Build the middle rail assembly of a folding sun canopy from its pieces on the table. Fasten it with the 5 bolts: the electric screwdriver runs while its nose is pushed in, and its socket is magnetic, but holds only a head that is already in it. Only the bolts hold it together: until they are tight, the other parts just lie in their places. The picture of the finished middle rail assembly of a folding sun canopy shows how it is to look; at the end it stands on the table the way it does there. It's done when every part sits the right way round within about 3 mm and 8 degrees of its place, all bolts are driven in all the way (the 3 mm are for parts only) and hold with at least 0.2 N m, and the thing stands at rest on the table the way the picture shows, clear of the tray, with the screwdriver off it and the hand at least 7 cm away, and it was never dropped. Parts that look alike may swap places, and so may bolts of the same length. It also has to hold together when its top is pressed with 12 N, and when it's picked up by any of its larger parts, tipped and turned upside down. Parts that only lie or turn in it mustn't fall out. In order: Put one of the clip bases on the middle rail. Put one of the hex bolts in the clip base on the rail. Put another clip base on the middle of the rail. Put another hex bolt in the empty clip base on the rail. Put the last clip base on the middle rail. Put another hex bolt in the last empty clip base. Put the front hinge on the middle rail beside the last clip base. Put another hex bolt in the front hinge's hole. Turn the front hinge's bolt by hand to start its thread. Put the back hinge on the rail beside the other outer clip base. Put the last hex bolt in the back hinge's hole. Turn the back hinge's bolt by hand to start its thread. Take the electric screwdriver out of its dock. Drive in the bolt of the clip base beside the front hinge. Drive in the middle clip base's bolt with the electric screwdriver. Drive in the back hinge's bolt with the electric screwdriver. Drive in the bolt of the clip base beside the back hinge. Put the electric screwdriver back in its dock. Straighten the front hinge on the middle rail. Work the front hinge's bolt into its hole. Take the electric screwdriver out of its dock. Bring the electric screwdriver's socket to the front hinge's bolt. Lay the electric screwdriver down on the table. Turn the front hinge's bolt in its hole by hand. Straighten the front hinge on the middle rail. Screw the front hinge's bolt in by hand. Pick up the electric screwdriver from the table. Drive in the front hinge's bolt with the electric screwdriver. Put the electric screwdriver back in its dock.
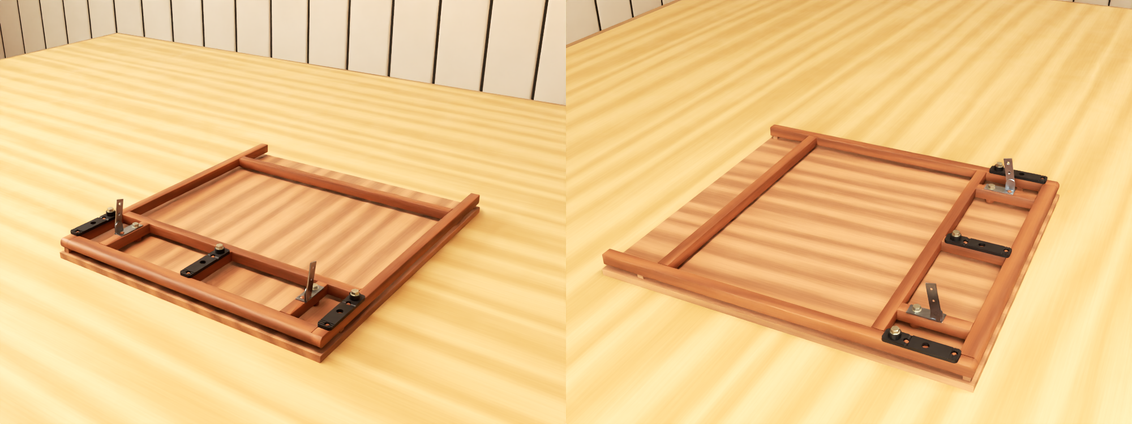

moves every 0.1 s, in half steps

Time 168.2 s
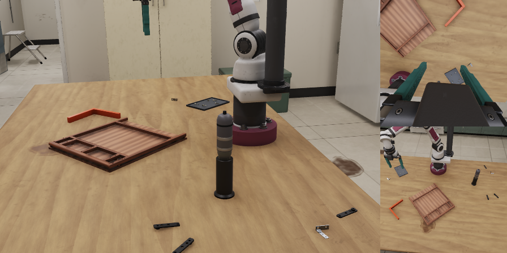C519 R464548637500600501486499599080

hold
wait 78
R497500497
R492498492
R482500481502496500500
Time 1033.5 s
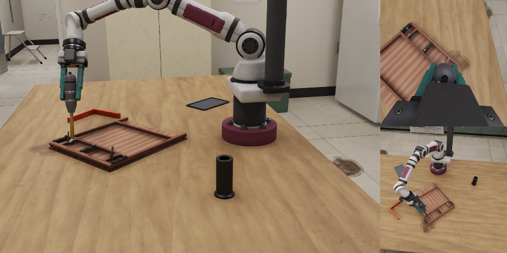C519 R411588571497584446400499503036

R500498500499488506500
R500498500499492504500
hold
hold
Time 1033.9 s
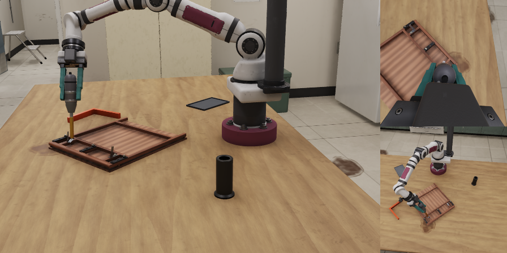C519 R411588571499584446400497497036

hold
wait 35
R498498500
R498500500500502500500
R498500500500510498500
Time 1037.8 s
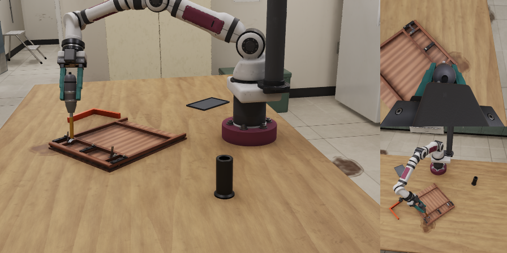C519 R411588571499584446400497498036

R498500500501518496500
R498500500499528494500
R498500500499534494500
R498500500500538492500
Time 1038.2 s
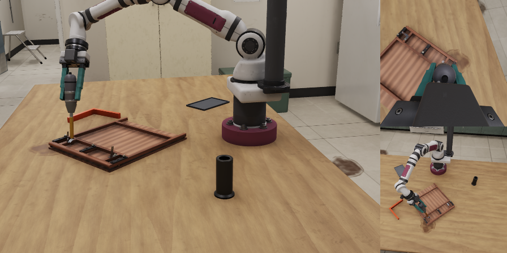C519 R411588571491584447402501519036

R496500499500538492500
R498500502498536491500
R498500502498536491500
R498500502498538491500
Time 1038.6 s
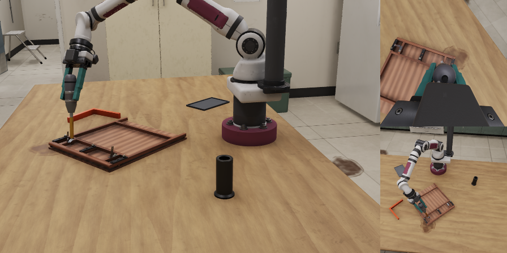C519 R411588571481584450411507545036

R498500500500538492500
R498500500500536492500
R496500501500536492500
R496502501498536491500
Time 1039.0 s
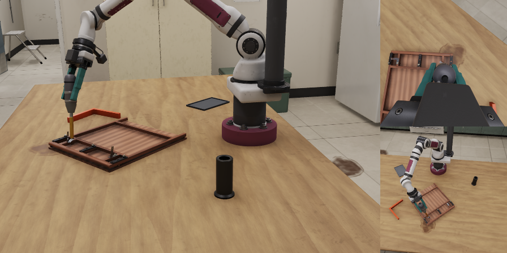C519 R410588572474586456427512567036

R498502502498538491500
R498500502500538492500
R498500502500536492500
R497500503498536491500
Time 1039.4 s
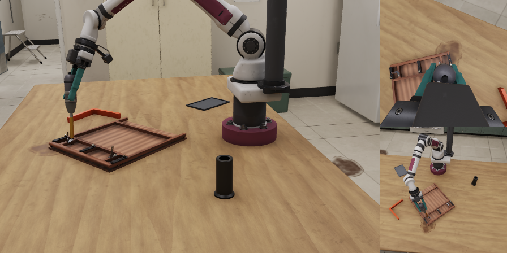C519 R410588572468587463449517584036

R500500502497538493500
R500500502500538492500
R498500502500536492500
R500500502498536491500
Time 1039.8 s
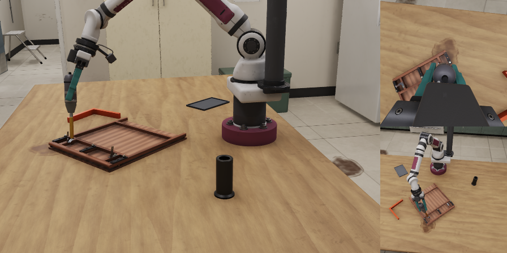C519 R409588572464589472474519595036

R500500502498538491500
R500500502498538491500
R500500502499532494500
R500500500498518498500
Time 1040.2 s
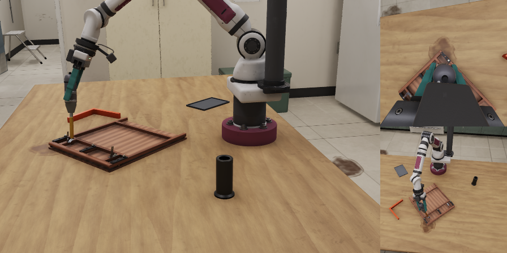C519 R409588573463591480499521598036

R500500500
hold
hold
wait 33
R500500500498506498500
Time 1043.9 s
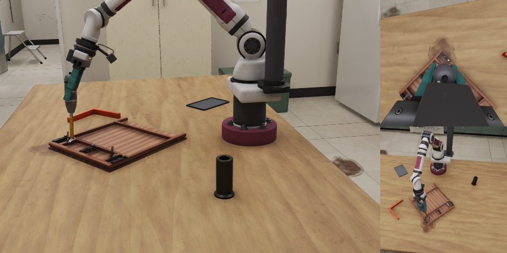C519 R409588573463591481500521598036

R500498502499512496500
R500498502499514496500
R500498500499514496500
R500498500499514496500
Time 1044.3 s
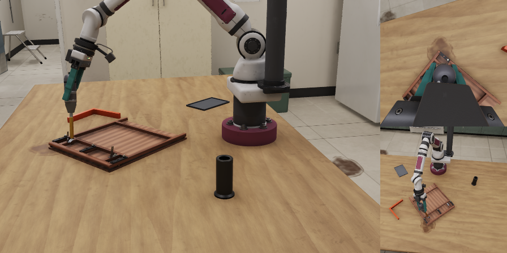C519 R409588573464592484510521597036

R502498502499514496500
R502498502498514498500
R502498502498514498500
R500498500501514496500
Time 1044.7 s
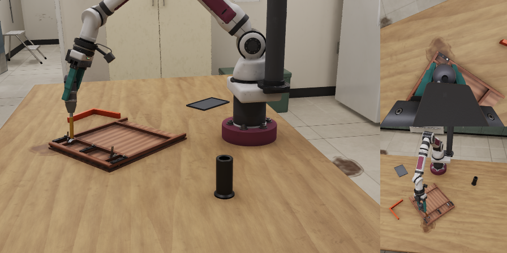C519 R409588573464592487521521596036

R500498500501514496500
R500498500499514496500
R500498502498514498500
R500498500498514498500
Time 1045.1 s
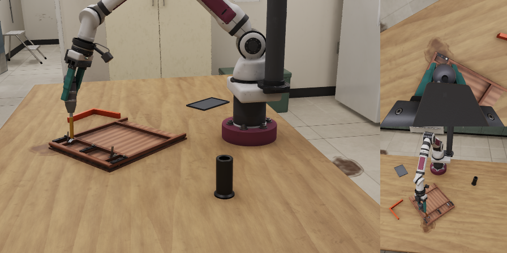C519 R409588573465593491531520593036

R500498500498514498500
R500498500498514498500
R500498500498514498500
R500498500498514498500
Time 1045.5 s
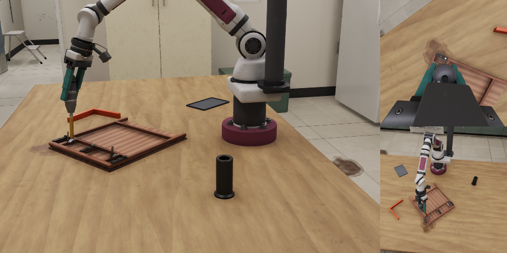C519 R409588574467594495541519589036

R500498500498514498500
R500498500498514498500
R500498500498514498500
R502498500498514498500
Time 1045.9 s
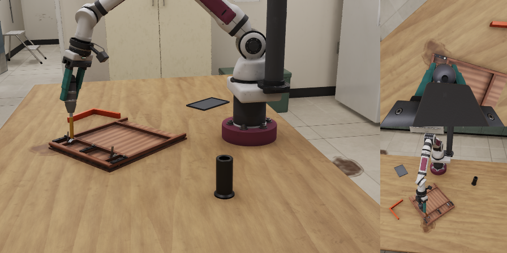C519 R409588574469595498550518585036

R502498500498514498500
R500498500498514498500
R500498500498514498500
R500498500498514498500
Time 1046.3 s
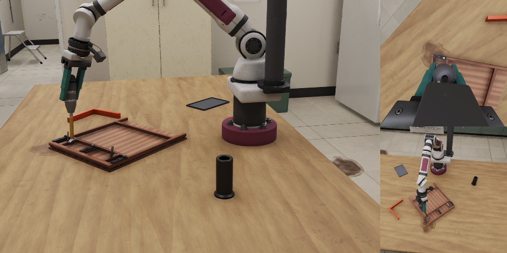C519 R409588574470596501559517579036

R502498500498514498500
R502498500498514498500
R502498500498514498500
R502498500498514498500
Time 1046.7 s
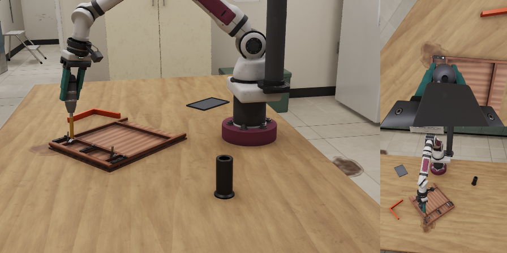C519 R410589574472596504567516573036

R502498500498514498500
R500498500497514495500
R500498498499514496500
R500498498498514498500
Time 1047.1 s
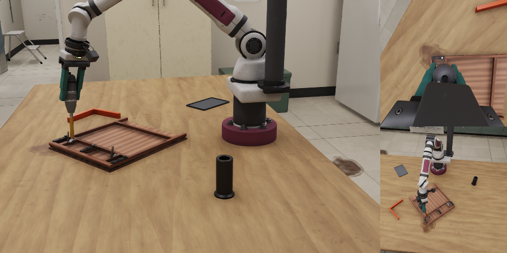C519 R410589574476597506574515565036

R500498500498514498500
R500498500498514498500
R500498500498514498500
R500498500498514498500
